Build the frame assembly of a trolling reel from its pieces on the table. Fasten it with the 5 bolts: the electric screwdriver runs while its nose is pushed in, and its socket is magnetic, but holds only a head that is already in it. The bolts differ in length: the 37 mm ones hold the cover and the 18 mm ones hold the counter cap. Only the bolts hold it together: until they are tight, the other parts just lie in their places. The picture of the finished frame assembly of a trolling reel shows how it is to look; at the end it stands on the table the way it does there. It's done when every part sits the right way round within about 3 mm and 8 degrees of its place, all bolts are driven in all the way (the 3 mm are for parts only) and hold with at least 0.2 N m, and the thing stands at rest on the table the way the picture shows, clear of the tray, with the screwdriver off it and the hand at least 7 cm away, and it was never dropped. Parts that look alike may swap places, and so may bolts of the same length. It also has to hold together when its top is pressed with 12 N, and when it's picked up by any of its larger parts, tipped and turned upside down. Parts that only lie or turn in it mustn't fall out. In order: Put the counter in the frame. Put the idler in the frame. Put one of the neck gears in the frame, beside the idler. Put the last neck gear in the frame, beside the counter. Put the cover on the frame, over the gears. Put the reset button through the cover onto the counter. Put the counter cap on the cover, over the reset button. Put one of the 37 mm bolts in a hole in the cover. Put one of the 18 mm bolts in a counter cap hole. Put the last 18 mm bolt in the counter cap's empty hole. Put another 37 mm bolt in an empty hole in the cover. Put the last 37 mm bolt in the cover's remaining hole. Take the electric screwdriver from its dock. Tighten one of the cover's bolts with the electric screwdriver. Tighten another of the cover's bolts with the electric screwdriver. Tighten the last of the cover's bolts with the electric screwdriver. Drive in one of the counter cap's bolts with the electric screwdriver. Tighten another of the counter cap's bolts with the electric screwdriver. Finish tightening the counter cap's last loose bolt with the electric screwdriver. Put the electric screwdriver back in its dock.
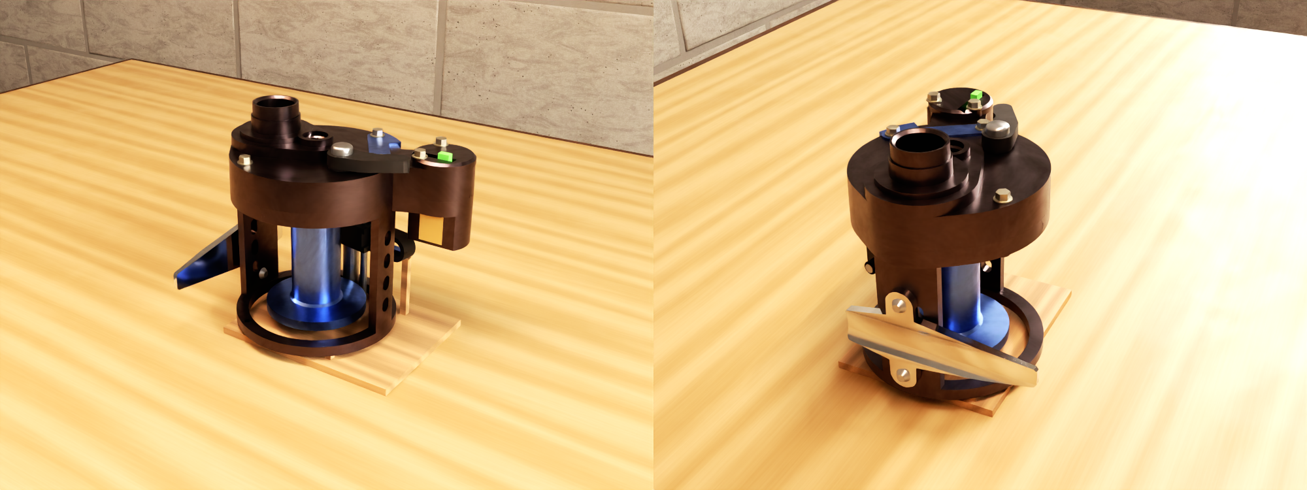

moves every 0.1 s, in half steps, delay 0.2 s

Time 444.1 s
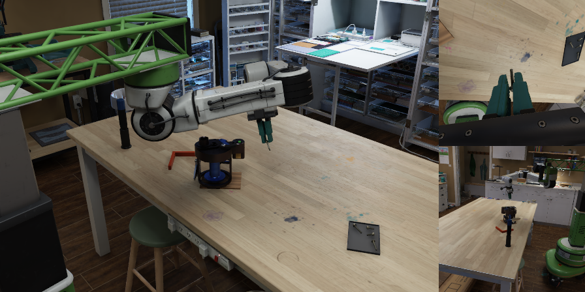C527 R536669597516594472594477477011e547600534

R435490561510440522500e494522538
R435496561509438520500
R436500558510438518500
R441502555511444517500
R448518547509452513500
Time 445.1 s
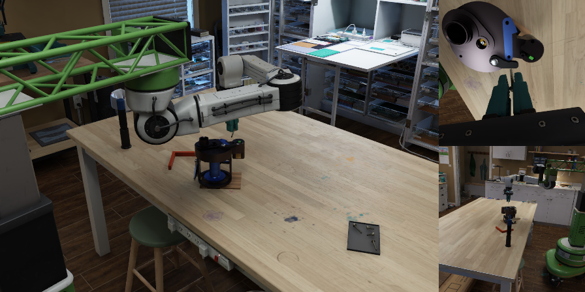C527 R508672624503600495578501563011e544610552

R499514498
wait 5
R500500500
hold
hold
hold
hold
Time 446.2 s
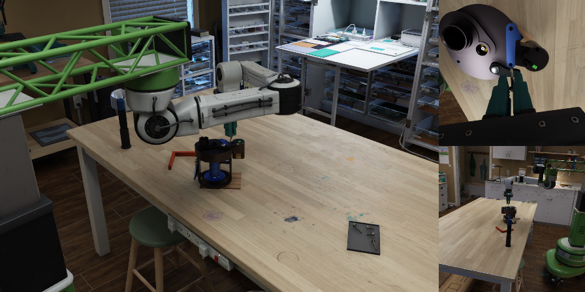C527 R507676624502600497576501565011e544614553

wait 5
R500500500
R500504500
R499508503
R499510503
R496510502
R498508501
R498508501
R500506500
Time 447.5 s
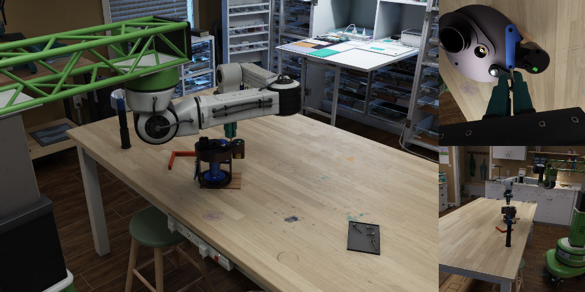C527 R507678625502600496576501565011e544615554

R500506500
R500504500
R499504498
R499502498
R502502499
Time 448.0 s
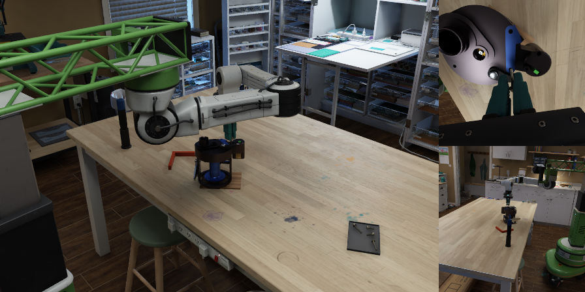C527 R507680625502600497576501565011e544616554

R502502499
hold
R504502498499500498500
R504502498496500497500
R502500499491500491500
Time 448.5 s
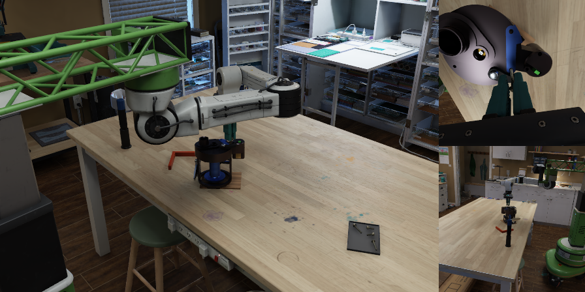C527 R507681625502600497576501565011e544616554

R498500501483500486500
R497500504481500483500
R497502504481500483500
R497502504482500485500
R497502504482500485500
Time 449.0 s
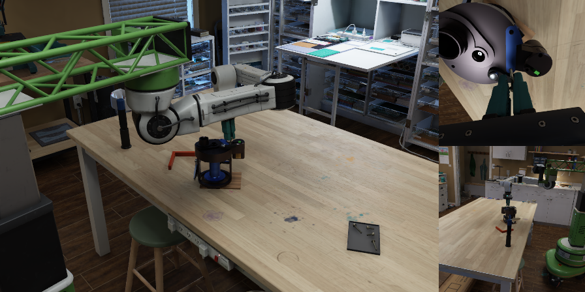C527 R506681625510598486576501565011e541613561

R497502504485500485500
R497502504485500485500
R497502504485500485500e471486543
R497502504483500486500e468478545
R497502504488500491500
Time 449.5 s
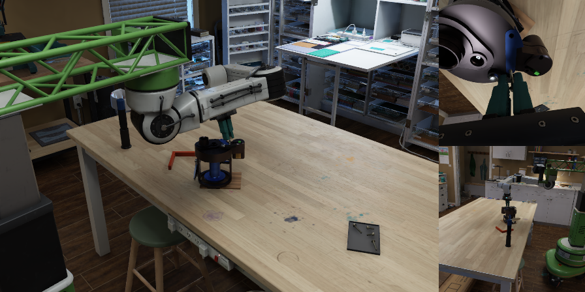C527 R505681627523593472576501565011e535610573

R498504501
R500508500
R500508500
R500510500
R500510500
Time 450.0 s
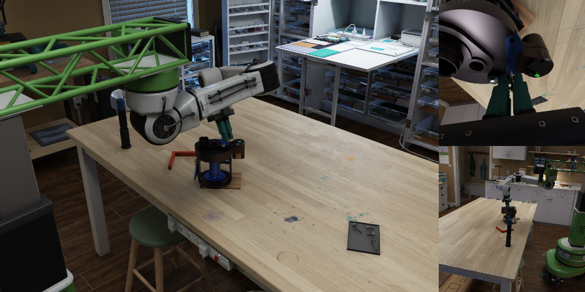C527 R505683627528590465577501564011e531608580

R500510500
R502510499
R502508499
hold
hold
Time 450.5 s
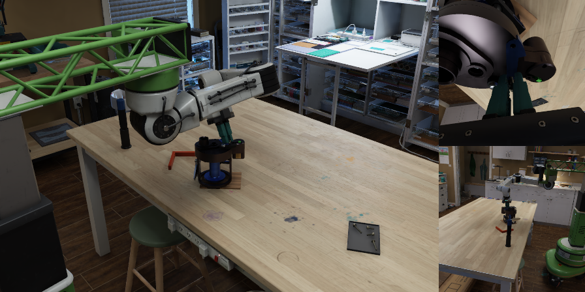C527 R505685627527590465576502564011e530610580

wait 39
R502500499499500498515
R502500499499500498505
hold
hold
hold
hold
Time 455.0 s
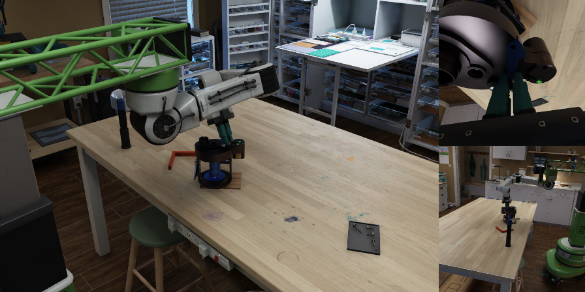C527 R505686627528589465577502564011e530610580

R498496501
R496492502
R495482503
R494468506e493472504
R493458508e488454507
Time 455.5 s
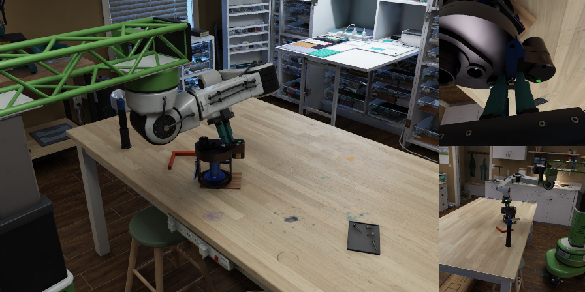C527 R505685627528589465577501564016e530610580

R491454509e486450508
R493462508
R496480505
hold
hold
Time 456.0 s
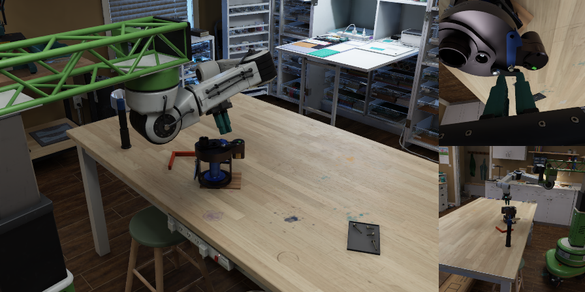C527 R503676629528589465576501564016e528600582

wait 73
R502498499
R504494495502502499500
R513490491504506495500
R526486481506512490500
R541486471508520486500
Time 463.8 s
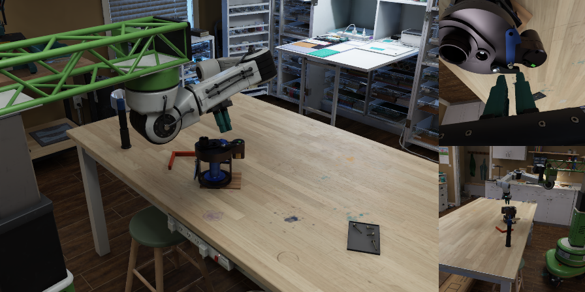C527 R504674629528589465577500564016e528600581

R558488456514530481500
R571490447519536476504
R583496438521542472500
R588502436521544472500
R589508433523544471500
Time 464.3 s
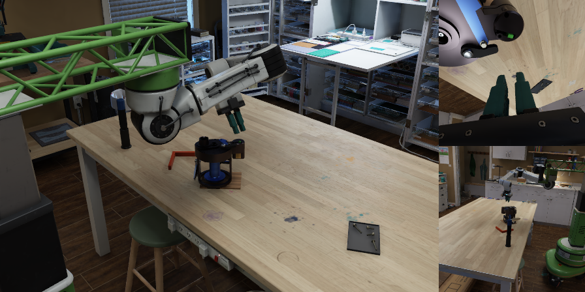C527 R518672619535588469588480542016e534594570

R585512435525544470500
R582518434526544472500
R583524436527542474500
R582534437527540474500
R581538439527538474503
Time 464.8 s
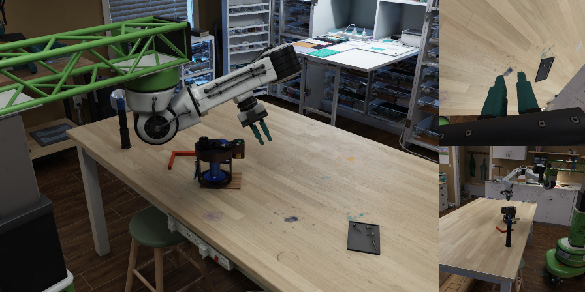C527 R540675602545585472588453498020e540589551

R581540439529538475500
R581540439530538476500
R581542439530538476500
R580542442532536475503
R578542443533536477496
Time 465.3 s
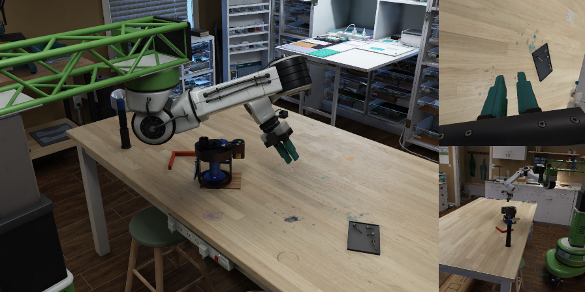C527 R562685586554580476568441456022e545592534

R578540443533536477500
R582542441535536476500
R583544438536534478500
R583546438537534480500
R582546437537532480500
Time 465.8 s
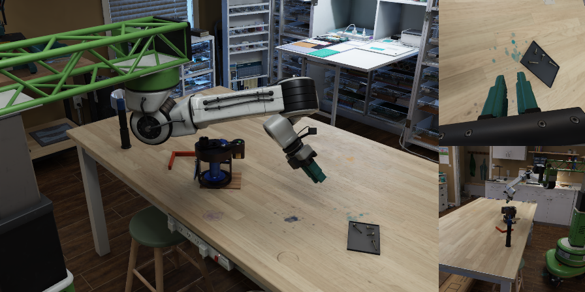C527 R583697570563575480535449421019e547602518

R580544438539532479500
R580542438539532479504
R578540443538530481500
R572538449536526482500
R561534457531522485500
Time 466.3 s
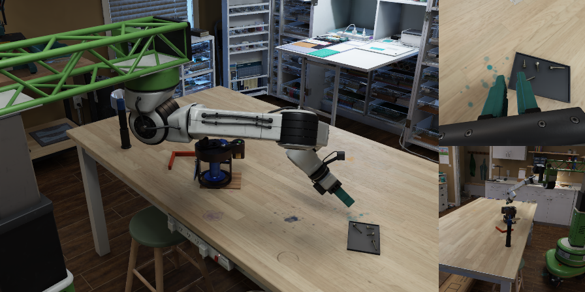C527 R604709554571569484502476403019e545616501

R549532464524518489504
R533524477516512491504e492530490
R519518485509506495504
R509510495505502497500
R501504497502500499497
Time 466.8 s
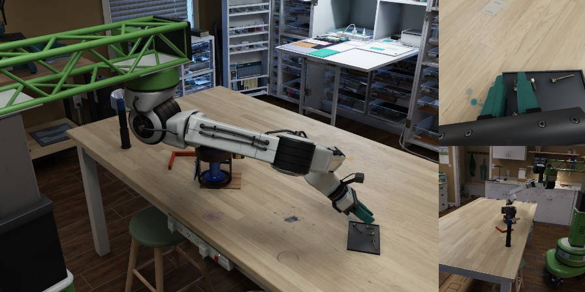C527 R617717545575565487484498401023e542629493

R500498500
R500498500
hold
hold
hold
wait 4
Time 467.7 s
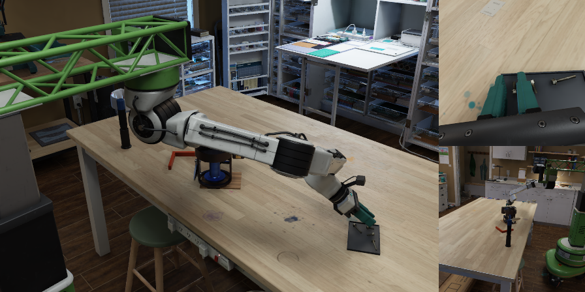C527 R617718544575564487484500401020e541630493

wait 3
R500500500500502500500
R500506500500504500500
R500512500500506500500
R499518498500508500500
R499520498500510500500
R498514501
hold
